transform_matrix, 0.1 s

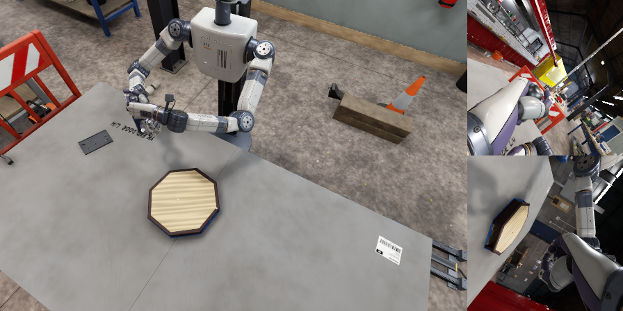R 612 -104 203, 95 24 -19, -24 97 0, 0, tips 18 39 106, 19 51 108, 7 45 63, -10 43 56, -22 41 51. L 568 -162 395, -56 -83 5, -82 55 -15, 0, tips 36 -65 102, 20 -35 72, 6 -33 72, -9 -29 69, -21 -28 67. Base. Camera 1071 446 1048, -51 -17 -84, -38 92 5
right matrix: -0.187 -0.244 0.952 0.612 -0.048 0.970 0.239 -0.104 -0.981 -0.001 -0.193 0.203; gripper: 0.000; thumb: 0.018 0.039 0.106; index: 0.019 0.051 0.108; middle: 0.007 0.045 0.063; ring: -0.010 0.043 0.056; little: -0.022 0.041 0.051
left matrix: -0.097 -0.823 -0.559 0.568 0.125 0.547 -0.827 -0.162 0.987 -0.151 0.050 0.395; gripper: 0.000; thumb: 0.036 -0.065 0.102; index: 0.020 -0.035 0.072; middle: 0.006 -0.033 0.072; ring: -0.009 -0.029 0.069; little: -0.021 -0.028 0.067
base: 0.000 0.000 0.000

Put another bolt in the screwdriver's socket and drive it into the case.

right matrix: -0.189 -0.175 0.966 0.611 -0.035 0.985 0.172 -0.107 -0.981 -0.001 -0.193 0.204; thumb: 0.018 0.044 0.103; index: 0.020 0.047 0.105; little: -0.021 0.041 0.051
left matrix: -0.100 -0.823 -0.560 0.568 0.129 0.547 -0.827 -0.161 0.987 -0.155 0.051 0.396; thumb: 0.034 -0.073 0.097; index: 0.022 -0.043 0.054; middle: 0.005 -0.044 0.055; ring: -0.011 -0.041 0.056; little: -0.023 -0.041 0.047
